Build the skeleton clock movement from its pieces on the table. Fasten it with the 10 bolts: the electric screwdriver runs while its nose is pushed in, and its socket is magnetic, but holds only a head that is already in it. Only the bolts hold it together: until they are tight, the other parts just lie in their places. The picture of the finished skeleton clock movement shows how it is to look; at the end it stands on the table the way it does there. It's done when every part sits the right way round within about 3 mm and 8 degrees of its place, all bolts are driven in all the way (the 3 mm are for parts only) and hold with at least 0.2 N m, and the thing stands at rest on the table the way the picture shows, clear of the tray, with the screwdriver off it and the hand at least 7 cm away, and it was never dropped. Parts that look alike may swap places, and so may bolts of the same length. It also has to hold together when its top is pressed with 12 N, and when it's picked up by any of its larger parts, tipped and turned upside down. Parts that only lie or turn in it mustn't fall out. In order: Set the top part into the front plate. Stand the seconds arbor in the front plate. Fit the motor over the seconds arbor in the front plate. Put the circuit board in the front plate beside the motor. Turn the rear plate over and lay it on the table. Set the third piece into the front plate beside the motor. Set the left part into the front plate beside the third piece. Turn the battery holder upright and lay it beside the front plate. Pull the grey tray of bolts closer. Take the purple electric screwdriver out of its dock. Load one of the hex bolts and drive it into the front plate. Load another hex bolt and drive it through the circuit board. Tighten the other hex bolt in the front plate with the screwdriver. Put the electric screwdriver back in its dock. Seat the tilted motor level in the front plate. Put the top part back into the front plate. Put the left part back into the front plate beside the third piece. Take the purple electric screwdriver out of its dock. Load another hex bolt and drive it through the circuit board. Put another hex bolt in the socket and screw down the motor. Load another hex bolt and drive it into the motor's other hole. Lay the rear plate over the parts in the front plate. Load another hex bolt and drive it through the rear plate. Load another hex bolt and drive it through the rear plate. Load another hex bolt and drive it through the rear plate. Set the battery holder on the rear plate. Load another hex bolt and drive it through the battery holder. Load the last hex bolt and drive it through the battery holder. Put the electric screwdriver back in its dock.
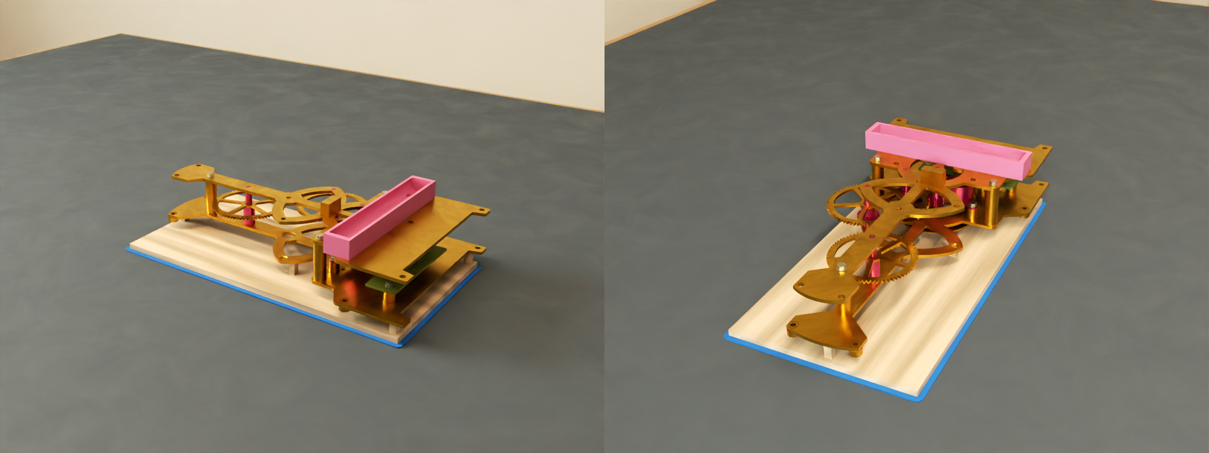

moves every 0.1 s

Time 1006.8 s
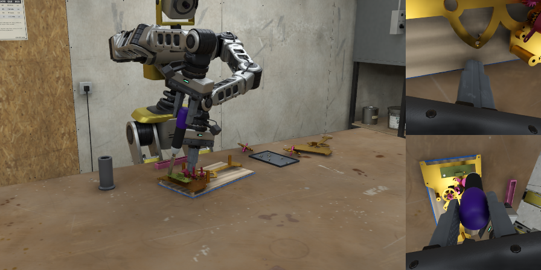C514 R486562527476595521421468553034e458512574 L490611560485598484414479454000e541545625

hold
hold
hold
hold
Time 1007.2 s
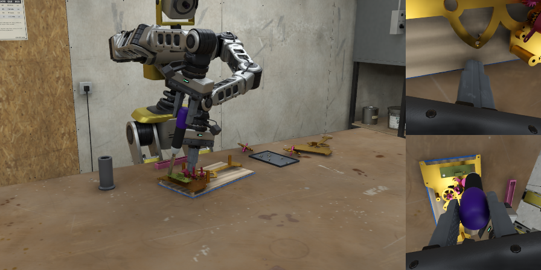C514 R486562527476595522422468553034e458512574 L490611560485598484414479454000e541545625

hold
hold
hold
hold
